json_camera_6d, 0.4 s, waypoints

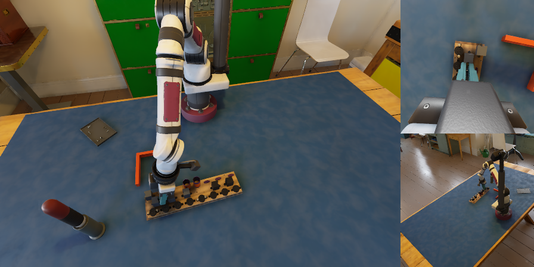R -118 205 581, -19 70 68, -29 -71 65, 6. Camera 614, -3 -64 -77
{"arm": {"position": [-0.118, 0.205, 0.581], "rotation": [-0.939, 0.070, -0.338, -0.285, -0.709, 0.645], "gripper": 0.006}}

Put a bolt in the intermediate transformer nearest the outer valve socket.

{"arm": {"position": [-0.118, 0.203, 0.581], "rotation": [-0.940, 0.075, -0.334, -0.286, -0.710, 0.644], "gripper": 0.000}}
